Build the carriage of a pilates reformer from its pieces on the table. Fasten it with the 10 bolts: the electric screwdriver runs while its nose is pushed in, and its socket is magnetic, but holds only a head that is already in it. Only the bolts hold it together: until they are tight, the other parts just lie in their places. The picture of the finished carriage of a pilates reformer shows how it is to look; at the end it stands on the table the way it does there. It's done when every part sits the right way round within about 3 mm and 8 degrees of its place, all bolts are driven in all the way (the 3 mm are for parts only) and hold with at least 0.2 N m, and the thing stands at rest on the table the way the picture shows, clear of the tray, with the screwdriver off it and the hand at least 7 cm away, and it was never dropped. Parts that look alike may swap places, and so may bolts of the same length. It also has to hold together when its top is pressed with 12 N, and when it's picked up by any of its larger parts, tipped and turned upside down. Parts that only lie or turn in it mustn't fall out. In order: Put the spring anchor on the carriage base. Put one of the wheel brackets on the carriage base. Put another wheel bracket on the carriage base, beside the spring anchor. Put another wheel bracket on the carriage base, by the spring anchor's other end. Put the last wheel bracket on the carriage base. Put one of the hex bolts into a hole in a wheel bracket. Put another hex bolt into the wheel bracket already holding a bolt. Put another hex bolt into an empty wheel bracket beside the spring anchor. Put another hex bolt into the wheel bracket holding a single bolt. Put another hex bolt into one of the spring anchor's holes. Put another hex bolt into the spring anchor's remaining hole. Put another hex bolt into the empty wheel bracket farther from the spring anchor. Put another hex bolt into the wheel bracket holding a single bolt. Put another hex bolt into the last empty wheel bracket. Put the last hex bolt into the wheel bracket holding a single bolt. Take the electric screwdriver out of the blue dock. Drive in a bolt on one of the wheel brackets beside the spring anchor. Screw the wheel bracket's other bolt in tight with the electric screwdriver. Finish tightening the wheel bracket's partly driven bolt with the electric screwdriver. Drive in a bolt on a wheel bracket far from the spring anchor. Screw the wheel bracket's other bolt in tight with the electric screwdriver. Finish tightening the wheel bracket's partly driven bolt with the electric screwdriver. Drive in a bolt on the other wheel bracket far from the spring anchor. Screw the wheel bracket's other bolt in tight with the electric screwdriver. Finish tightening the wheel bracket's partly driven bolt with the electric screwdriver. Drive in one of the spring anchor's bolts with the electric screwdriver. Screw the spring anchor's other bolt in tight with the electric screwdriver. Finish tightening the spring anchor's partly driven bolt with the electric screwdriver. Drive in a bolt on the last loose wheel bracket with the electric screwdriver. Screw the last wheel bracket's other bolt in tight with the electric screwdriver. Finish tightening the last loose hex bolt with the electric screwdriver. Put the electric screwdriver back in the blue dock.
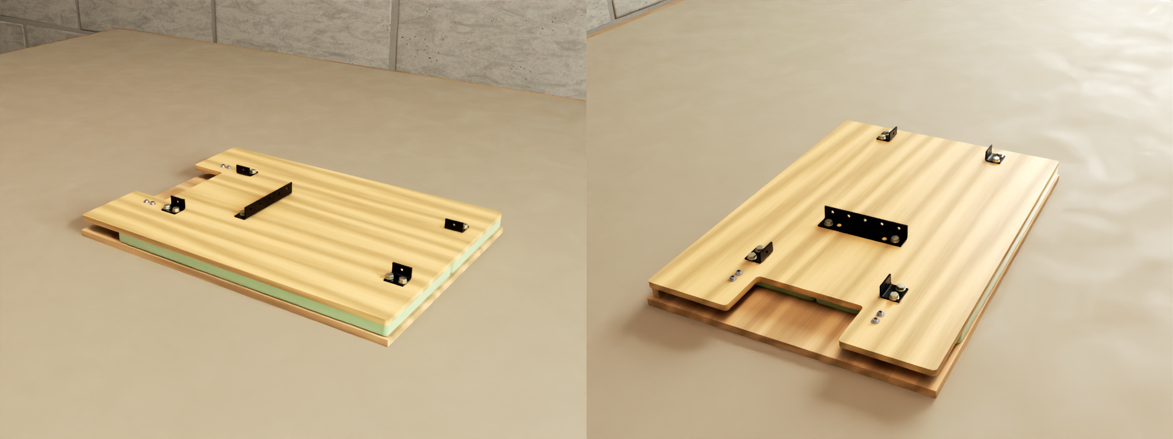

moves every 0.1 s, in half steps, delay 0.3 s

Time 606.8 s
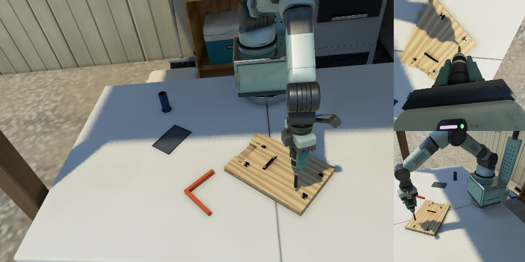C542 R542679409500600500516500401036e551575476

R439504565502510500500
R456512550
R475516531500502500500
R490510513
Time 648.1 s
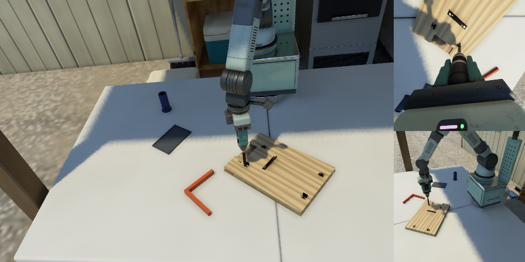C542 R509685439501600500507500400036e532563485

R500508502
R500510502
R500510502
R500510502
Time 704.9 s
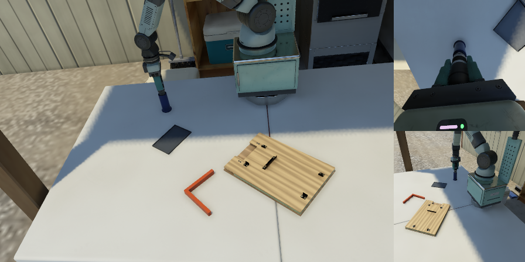C542 R429690542500600500508500400036e474564531

hold
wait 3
R500498500502500500522
R500500500
hold
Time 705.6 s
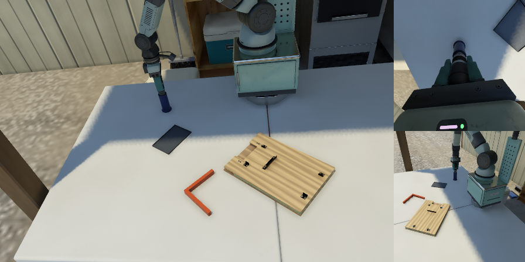C542 R429690542500600499508499400036e474565531

hold
hold
R500492500
R500478500
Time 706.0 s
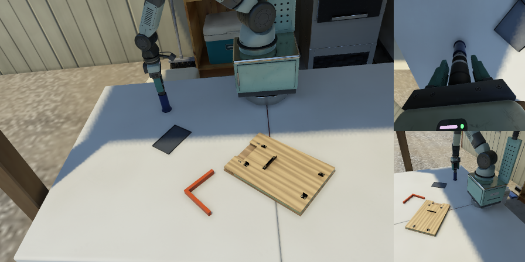C542 R429690542500600500508500400058e474565530

R500454500
R500430500
R500412500
R500410500
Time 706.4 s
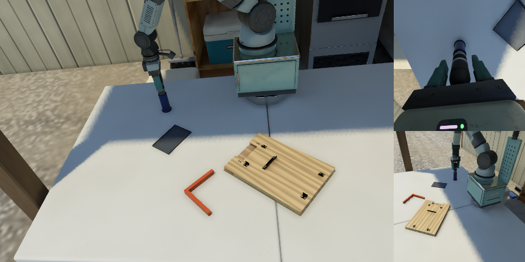C542 R429687542500600500508500400058e475563530

R500426500
R498450498
R498474500
R498492500
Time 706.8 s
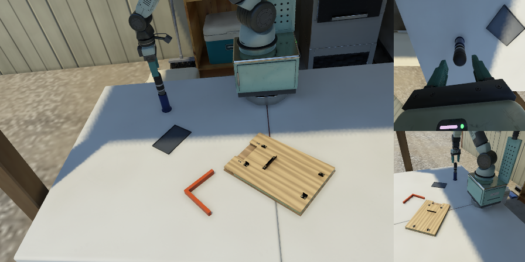C542 R429668542500600500508500400058e486554531

hold
hold
hold
hold
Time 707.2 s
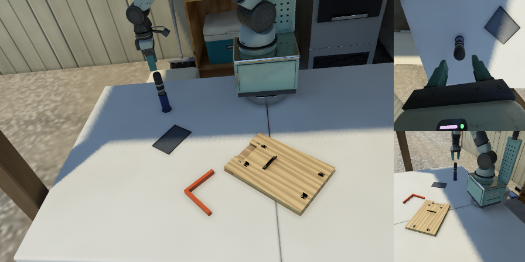C542 R428663542500600500508500400058e490552531

hold
hold
hold
hold
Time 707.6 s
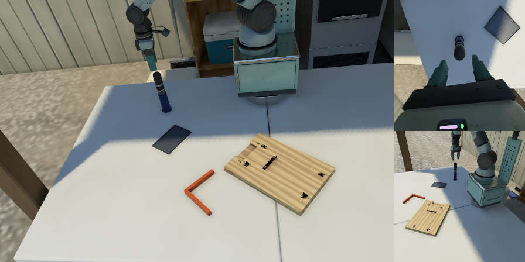C542 R428663542500600500508500400058e490552531

hold
hold
hold
hold
